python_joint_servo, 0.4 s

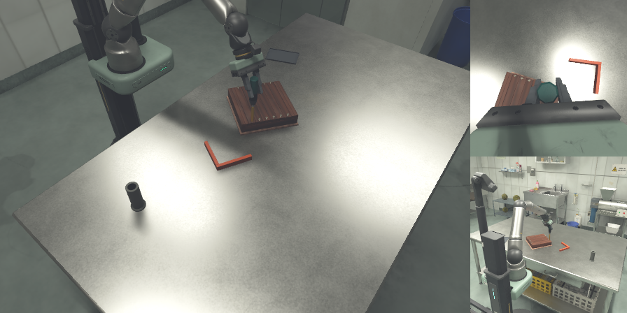R joints -32 33 -32 90 10 32 16, 695 69 191, 49 -12 -86, -24 -97 0, 29. Torso joints 430. Base. Camera 1251 -703 933, -42 51 -75, 76 64 0
arm.servo_j([-0.560, 0.581, -0.553, 1.571, 0.178, 0.565, 0.280])
arm.gripper.move(0.029)
torso.move(0.430)
base.move(0.000, 0.000, 0.000)

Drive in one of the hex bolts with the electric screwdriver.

arm.servo_j([-0.557, 0.587, -0.550, 1.569, 0.180, 0.572, 0.279])
arm.gripper.move(0.000)
